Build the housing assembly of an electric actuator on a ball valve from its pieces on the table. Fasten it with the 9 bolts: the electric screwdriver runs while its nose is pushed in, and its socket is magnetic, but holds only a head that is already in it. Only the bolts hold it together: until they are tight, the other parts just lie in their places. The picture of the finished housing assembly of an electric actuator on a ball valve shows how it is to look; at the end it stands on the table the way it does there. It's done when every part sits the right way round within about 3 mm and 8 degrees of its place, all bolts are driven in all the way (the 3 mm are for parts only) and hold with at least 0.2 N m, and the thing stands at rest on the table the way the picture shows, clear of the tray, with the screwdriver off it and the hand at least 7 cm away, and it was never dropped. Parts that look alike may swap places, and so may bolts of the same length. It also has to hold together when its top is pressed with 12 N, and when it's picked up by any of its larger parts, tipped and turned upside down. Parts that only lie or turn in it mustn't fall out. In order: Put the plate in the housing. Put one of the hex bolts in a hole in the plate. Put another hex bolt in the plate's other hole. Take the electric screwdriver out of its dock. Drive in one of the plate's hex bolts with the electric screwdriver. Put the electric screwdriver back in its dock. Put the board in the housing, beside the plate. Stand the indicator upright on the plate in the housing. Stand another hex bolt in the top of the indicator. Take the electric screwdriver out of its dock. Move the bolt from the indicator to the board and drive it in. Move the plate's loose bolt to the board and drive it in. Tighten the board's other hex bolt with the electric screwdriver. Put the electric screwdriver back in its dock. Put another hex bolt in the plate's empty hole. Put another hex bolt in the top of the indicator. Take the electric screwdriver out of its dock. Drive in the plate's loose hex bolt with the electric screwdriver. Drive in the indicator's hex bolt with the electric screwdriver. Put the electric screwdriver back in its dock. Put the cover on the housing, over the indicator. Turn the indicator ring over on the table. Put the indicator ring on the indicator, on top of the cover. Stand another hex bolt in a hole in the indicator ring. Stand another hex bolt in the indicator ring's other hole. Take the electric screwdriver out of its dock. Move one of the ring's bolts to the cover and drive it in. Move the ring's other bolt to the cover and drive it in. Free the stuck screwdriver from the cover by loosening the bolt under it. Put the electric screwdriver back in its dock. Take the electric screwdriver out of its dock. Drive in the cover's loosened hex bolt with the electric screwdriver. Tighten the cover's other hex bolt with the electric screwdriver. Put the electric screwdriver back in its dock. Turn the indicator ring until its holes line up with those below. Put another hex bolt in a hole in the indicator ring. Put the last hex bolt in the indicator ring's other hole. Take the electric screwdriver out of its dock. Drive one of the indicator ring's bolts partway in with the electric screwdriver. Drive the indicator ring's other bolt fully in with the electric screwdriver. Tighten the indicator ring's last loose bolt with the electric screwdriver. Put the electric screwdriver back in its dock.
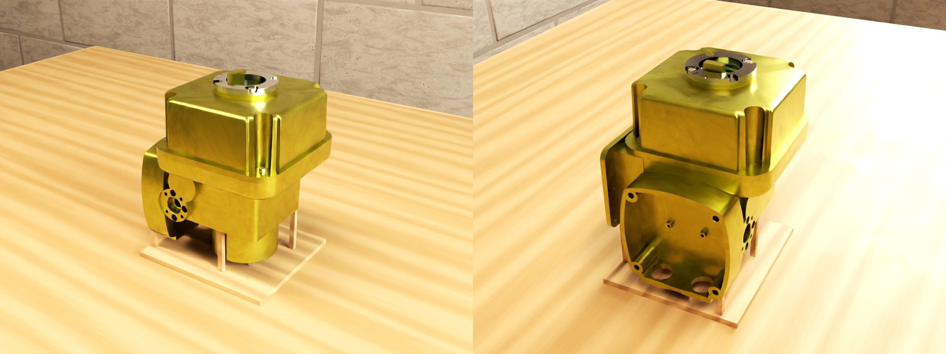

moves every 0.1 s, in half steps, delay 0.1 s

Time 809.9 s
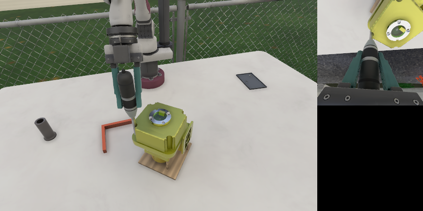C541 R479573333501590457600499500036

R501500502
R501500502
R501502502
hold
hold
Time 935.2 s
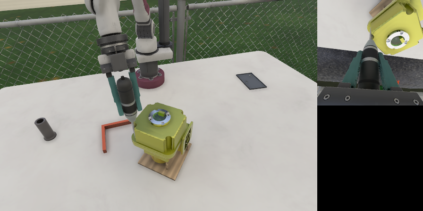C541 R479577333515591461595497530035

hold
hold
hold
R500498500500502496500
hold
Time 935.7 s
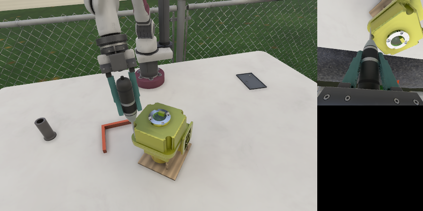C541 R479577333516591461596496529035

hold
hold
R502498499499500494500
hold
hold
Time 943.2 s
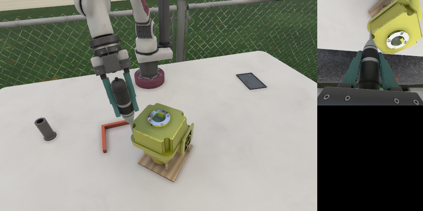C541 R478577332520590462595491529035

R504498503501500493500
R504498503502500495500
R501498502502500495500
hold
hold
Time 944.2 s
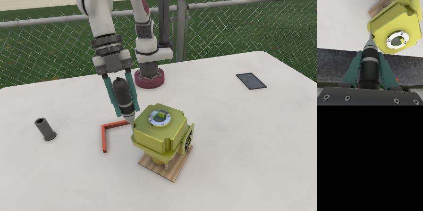C541 R478577332519590461595493529035

hold
hold
hold
R501498502500500496500
R501496502499500498500
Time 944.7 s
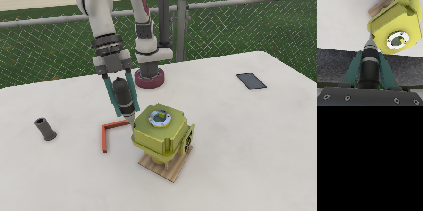C541 R478577333519590461595493530035

R501496502
R501496502500500500500
hold
hold
hold
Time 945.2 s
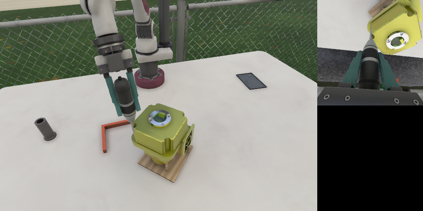C541 R479577333518590461595494530035

hold
hold
hold
hold
hold
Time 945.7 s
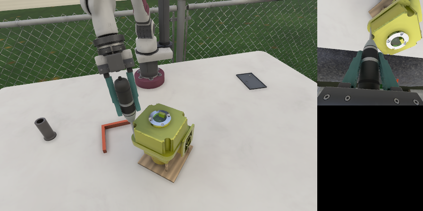C541 R479577333517590461595495530035

hold
hold
R500496500500500500500
hold
R501496502500500500500
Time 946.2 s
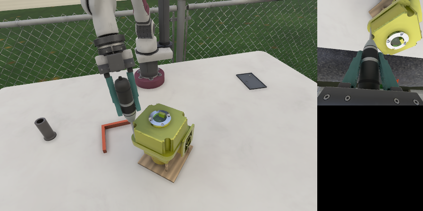C541 R479577333517590461595495529035

hold
R498496501500500500500
hold
hold
hold
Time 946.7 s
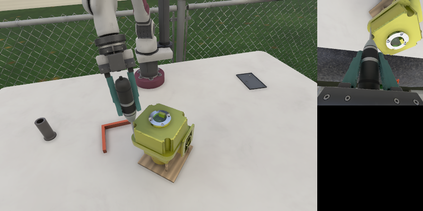C541 R479577333517590460596495529035

hold
hold
hold
hold
hold
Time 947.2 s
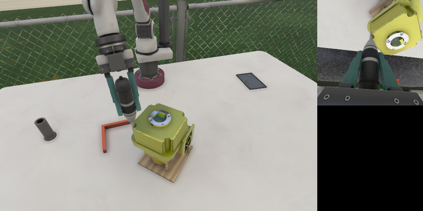C541 R479577333517590460595495529035

hold
hold
hold
hold
hold
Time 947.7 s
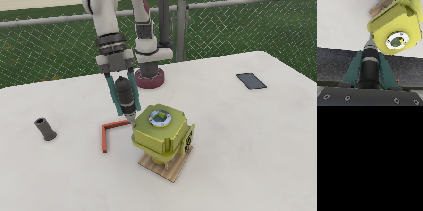C541 R479577333516590460596495529035

hold
hold
hold
hold
hold
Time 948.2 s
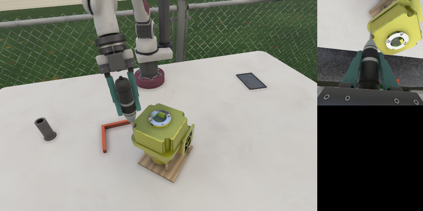C541 R479577333516590460596495529035

hold
hold
hold
hold
hold
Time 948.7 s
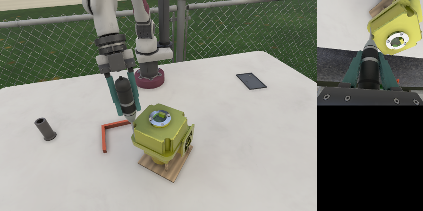C541 R479577333517590461595495529035

hold
hold
hold
hold
hold
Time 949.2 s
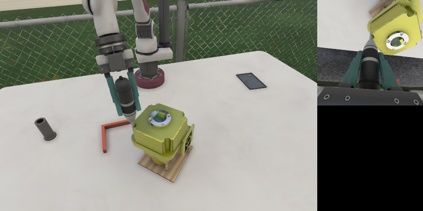C541 R479577333516590461595495529035

hold
hold
hold
hold
hold
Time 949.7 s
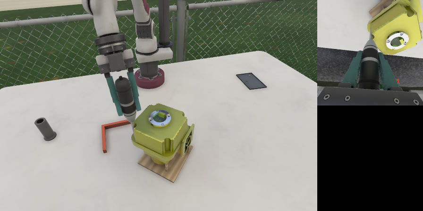C541 R479577333516590460596495529035

hold
hold
hold
hold
hold
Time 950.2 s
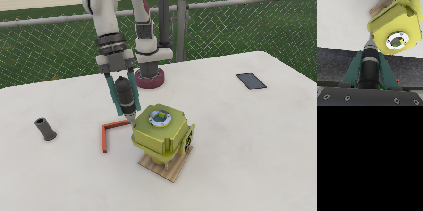C541 R479577333516590461595495529035

hold
hold
hold
hold
hold
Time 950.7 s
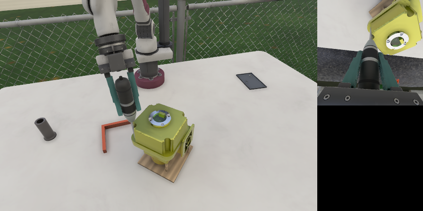C541 R479577333516590461596495529035

hold
hold
hold
hold
hold
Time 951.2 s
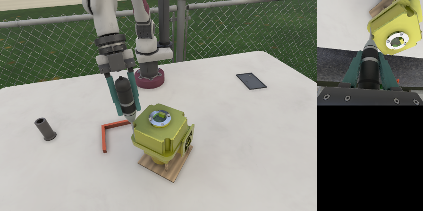C541 R479577333516590461596495529035

hold
hold
hold
hold
hold
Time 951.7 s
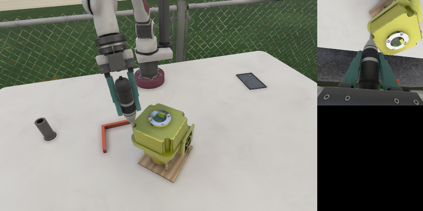C541 R479577333516590461596495529035

hold
hold
hold
hold
hold
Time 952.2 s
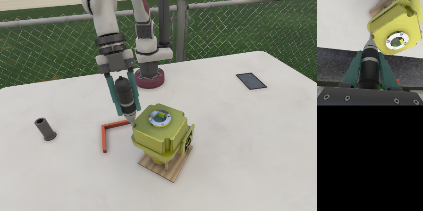C541 R479577333517590461595495529035

hold
hold
hold
hold
hold
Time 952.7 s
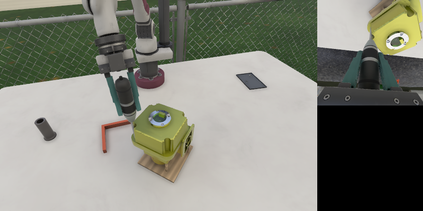C541 R479577333516590461595495529035

hold
hold
hold
hold
hold
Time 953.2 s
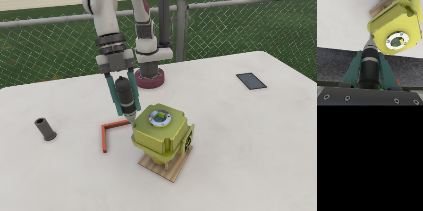C541 R479577333516590460596496529035

hold
hold
hold
hold
hold
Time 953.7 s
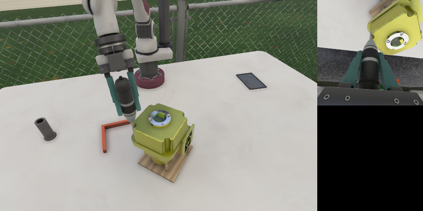C541 R479577333516590461596495529035

hold
hold
hold
hold
hold
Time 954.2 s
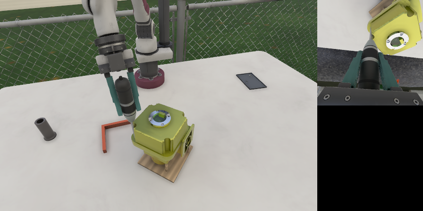C541 R479577333516590461595495529035

hold
hold
hold
hold
hold
